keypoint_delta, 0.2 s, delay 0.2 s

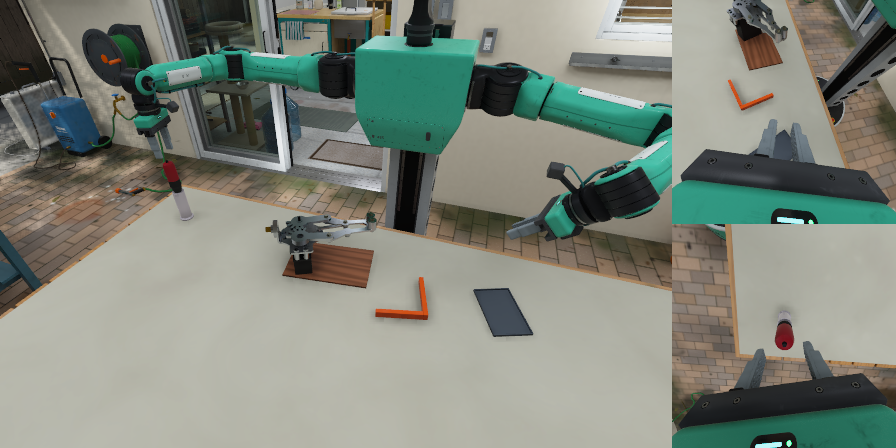R -560 487 1041, 2 100 0, -11 0 -99, 56. L 381 494 608, -50 74 45, 67 0 74, 21. Base. Camera 1510, -2 61 79, 100 3 0

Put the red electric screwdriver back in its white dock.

done
